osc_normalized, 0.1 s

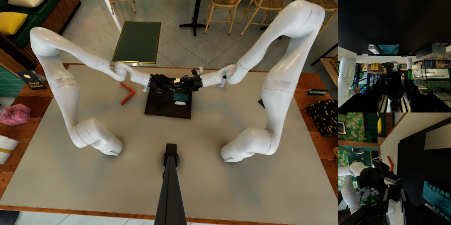R 432 -27 122, 0 92 -39, -1 -39 -92, 22. L 430 20 110, 0 -92 -38, 100 0 0, 42. Camera -98 3 805, 45 2 -89, 5 -100 0

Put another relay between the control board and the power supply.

[0.000, 0.000, 0.000, 0.000, 0.000, 0.000, 1.00, -0.002, 0.012, 0.005, 0.000, 0.000, 0.000, 0.01]
